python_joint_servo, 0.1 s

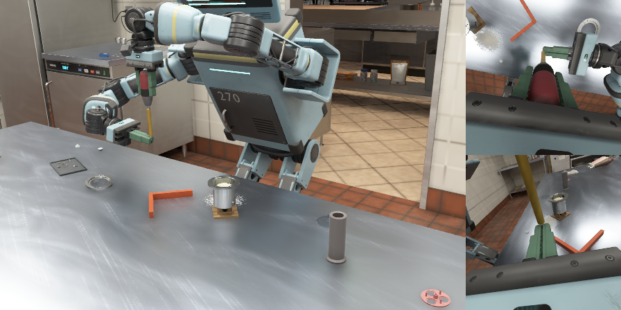R joints 85 49 -68 98 -33 56 -85, 475 -89 164, -18 97 -18, 98 18 0, 1. L joints 144 -2 -90 74 113 -96 77, 472 -78 317, 1 -1 -100, 1 -100 1, 36. Torso joints 374. Base. Camera 1447 1013 630, -74 -58 -34, -61 79 -3
right.servo_j([1.487, 0.859, -1.180, 1.710, -0.582, 0.976, -1.480])
right.gripper.move(0.001)
left.servo_j([2.509, -0.028, -1.572, 1.285, 1.977, -1.674, 1.338])
left.gripper.move(0.036)
torso.move(0.374)
base.move(0.000, 0.000, 0.000)

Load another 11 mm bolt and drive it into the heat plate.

right.servo_j([1.486, 0.859, -1.174, 1.711, -0.575, 0.977, -1.482])
right.gripper.move(0.000)
left.servo_j([2.502, -0.025, -1.575, 1.296, 1.974, -1.668, 1.342])
left.gripper.move(0.026)
